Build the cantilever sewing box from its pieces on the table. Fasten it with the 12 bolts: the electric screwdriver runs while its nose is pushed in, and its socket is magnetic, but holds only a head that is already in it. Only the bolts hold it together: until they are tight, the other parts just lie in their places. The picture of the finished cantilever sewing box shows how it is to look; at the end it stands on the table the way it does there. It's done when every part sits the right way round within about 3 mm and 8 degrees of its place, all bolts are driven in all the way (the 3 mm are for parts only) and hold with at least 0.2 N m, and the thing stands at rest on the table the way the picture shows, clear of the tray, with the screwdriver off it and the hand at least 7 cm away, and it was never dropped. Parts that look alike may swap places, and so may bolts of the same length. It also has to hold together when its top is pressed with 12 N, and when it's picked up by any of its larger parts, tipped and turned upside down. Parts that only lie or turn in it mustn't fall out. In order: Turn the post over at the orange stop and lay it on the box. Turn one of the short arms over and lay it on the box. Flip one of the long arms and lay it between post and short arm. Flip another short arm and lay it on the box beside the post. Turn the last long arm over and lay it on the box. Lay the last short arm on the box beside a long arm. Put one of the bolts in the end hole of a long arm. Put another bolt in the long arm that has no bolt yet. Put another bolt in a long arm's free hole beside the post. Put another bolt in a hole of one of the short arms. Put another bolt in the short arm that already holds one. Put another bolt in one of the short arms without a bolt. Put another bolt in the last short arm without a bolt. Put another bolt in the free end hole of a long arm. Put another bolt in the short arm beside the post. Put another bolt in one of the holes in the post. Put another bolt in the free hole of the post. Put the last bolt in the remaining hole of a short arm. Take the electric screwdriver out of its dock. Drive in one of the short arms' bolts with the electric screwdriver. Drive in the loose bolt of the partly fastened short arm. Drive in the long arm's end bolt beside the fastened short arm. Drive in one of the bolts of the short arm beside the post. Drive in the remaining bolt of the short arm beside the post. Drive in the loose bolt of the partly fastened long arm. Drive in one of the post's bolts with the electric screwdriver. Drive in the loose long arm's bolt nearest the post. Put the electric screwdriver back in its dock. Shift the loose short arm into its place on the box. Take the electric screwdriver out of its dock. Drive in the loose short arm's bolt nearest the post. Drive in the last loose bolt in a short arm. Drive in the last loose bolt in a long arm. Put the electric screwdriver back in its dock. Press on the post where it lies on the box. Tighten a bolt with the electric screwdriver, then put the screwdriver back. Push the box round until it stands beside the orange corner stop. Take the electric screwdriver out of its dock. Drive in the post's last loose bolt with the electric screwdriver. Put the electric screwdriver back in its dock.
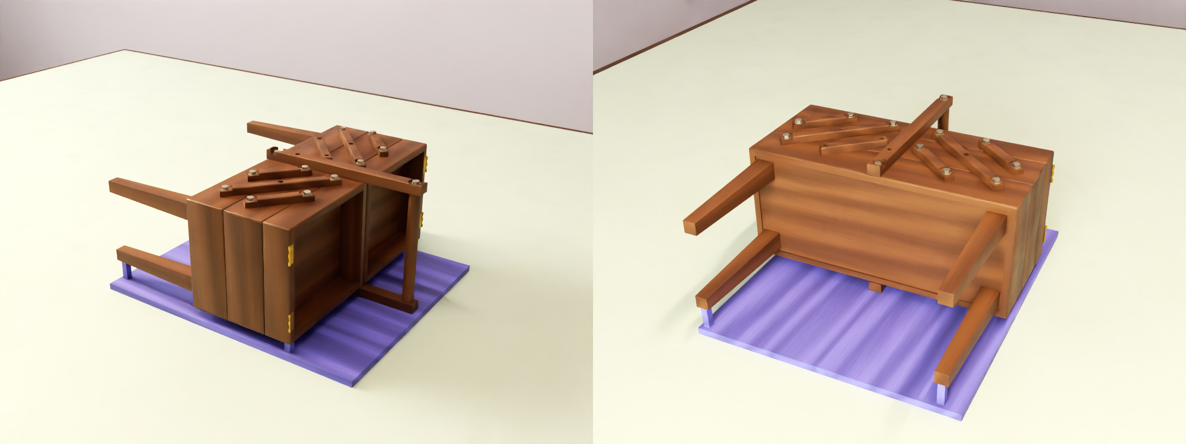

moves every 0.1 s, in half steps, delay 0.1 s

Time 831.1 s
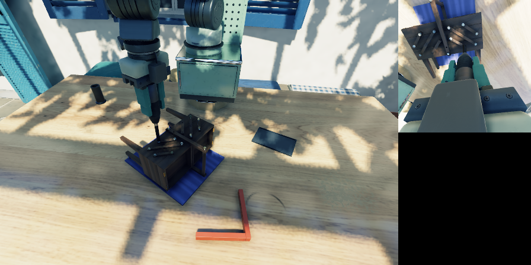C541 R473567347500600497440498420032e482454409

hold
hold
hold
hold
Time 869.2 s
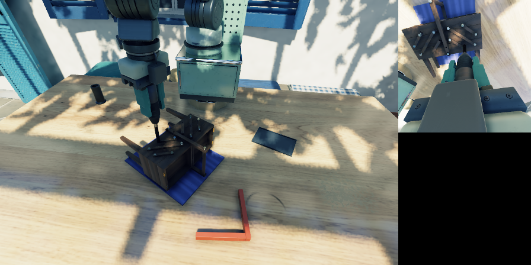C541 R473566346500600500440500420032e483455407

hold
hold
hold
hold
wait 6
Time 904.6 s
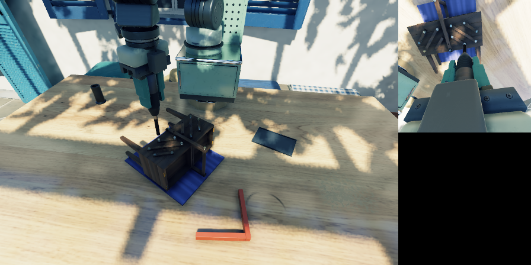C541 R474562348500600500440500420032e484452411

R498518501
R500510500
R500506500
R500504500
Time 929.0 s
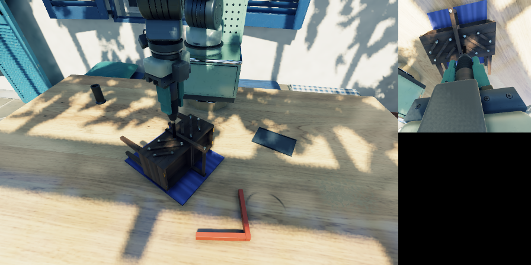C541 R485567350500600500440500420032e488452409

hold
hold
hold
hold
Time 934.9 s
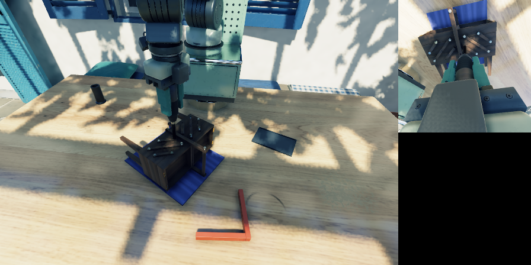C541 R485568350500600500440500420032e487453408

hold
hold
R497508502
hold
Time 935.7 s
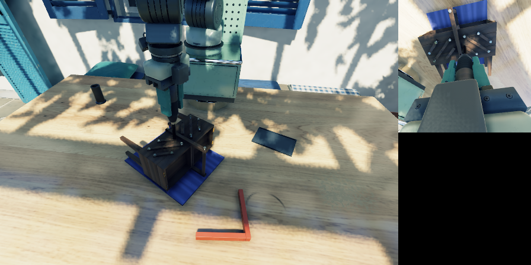C541 R485569350500600499440500420032e487453408

R497508502
hold
hold
R498510501
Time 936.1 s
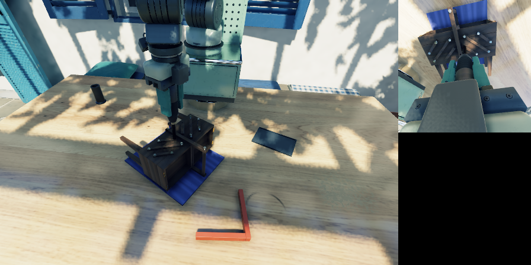C541 R485569350500600499440500420032e487453408

hold
hold
hold
hold
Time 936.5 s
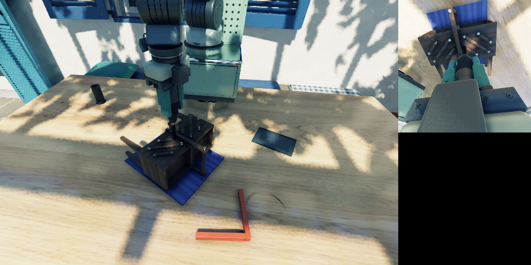C541 R485569350500600500440500420032e487453408

hold
R498510504
hold
hold
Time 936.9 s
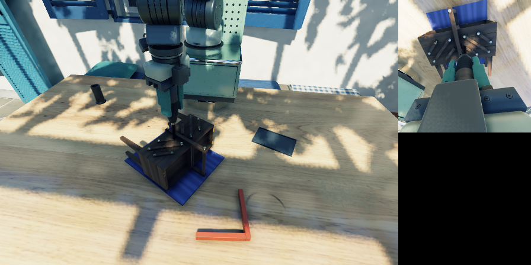C541 R485569350500600499440500420032e487453408

hold
hold
hold
hold
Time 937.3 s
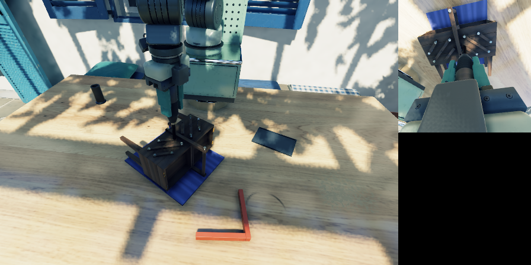C541 R484569350500600499440500420032e487453408

hold
hold
hold
hold
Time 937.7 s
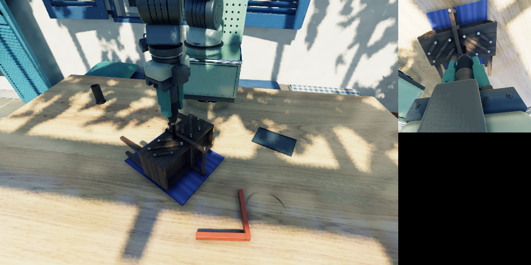C541 R484569350500600499440500420032e487453408

R498498501
R500462500
R502438499
R510448493
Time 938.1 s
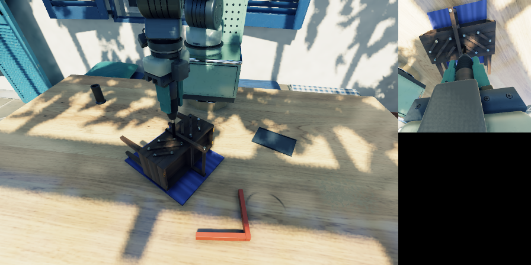C541 R484565350500600500440499420032e488452409

R515478487
R525494476
R527494472
R523494477
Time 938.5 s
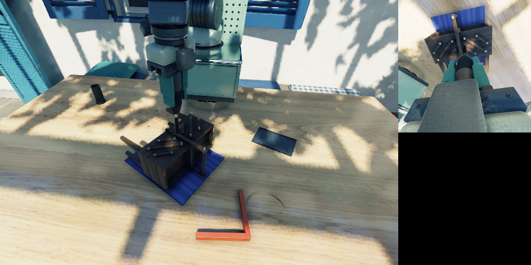C541 R488560347500600500440500420032e490450411

R516496484
R507498493
hold
hold
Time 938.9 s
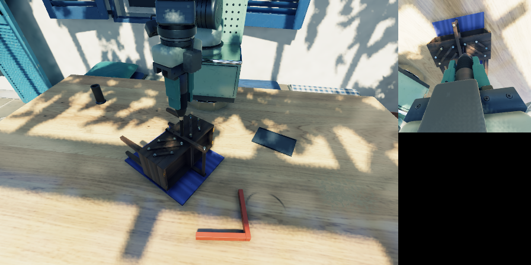C541 R491559344499600500440500420032e491451409

hold
hold
hold
hold
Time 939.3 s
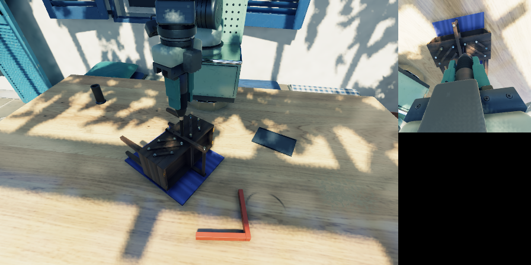C541 R491559344500600500440500420032e491451409

hold
hold
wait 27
R500502500
R498508501
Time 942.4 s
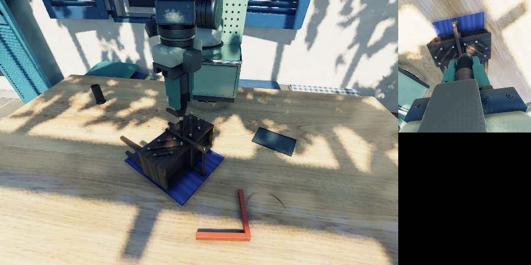C541 R491559344500600500440500420032e491451409

R498518501
R497526502
R498526501
R498520501
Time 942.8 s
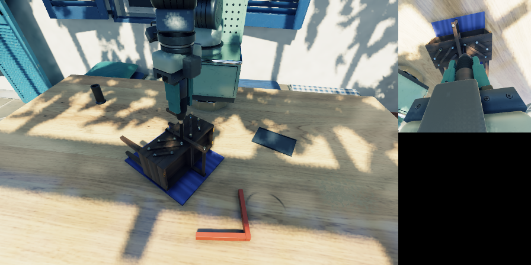C541 R491563344500600500440500420032e490453407

R500512500
R498506501
R500502500
hold
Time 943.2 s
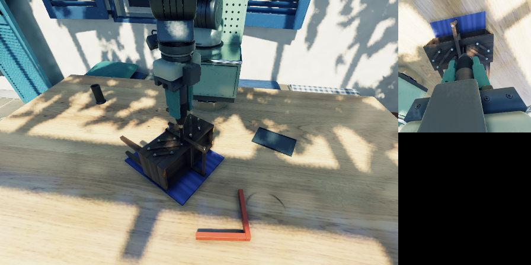C541 R490566344500600500440500420032e490454405

hold
hold
hold
hold
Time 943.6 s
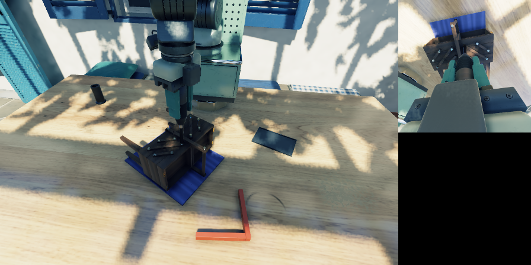C541 R490566344499600500440500420032e490454405

hold
hold
hold
hold
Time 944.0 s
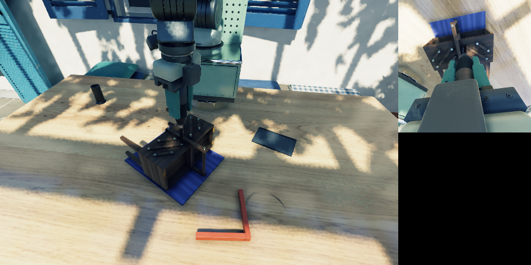C541 R490566344499600500440500420032e490454405

hold
hold
hold
hold
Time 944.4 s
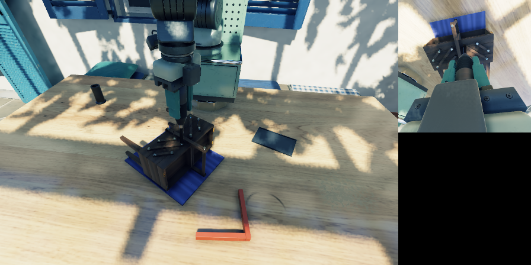C541 R490566344499600500440500420032e490454405

hold
hold
hold
hold
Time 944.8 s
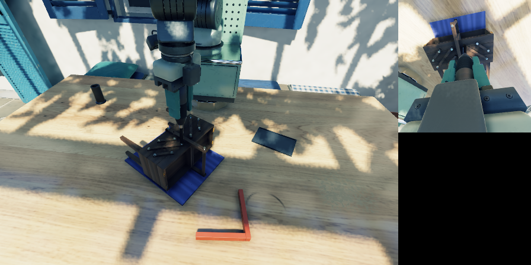C541 R490566344499600500440500420032e490454405

hold
hold
hold
hold
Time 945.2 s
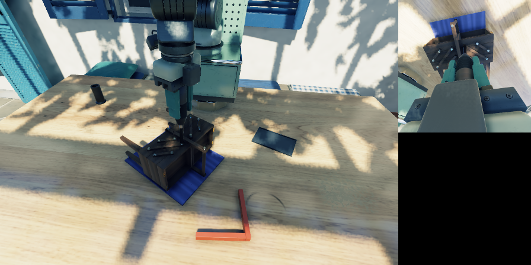C541 R490566344499600500440500420032e490454405

hold
hold
hold
hold
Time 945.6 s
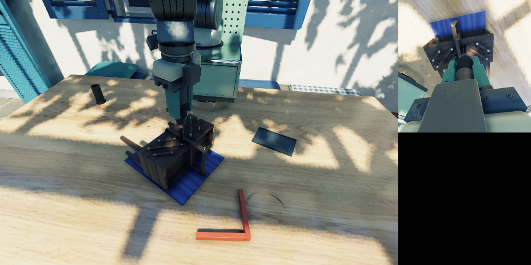C541 R490566344499600500440500420032e490454405

R500504500
R500506500
R500508500
R500508500
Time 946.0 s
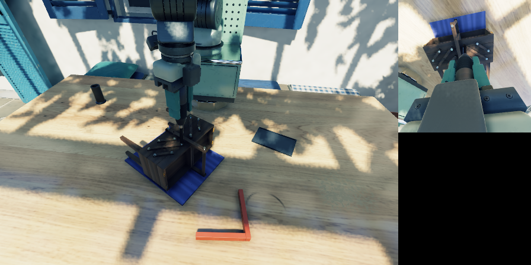C541 R490567344499600500440500420032e490454405

hold
R500508500
R500506500
R500508500
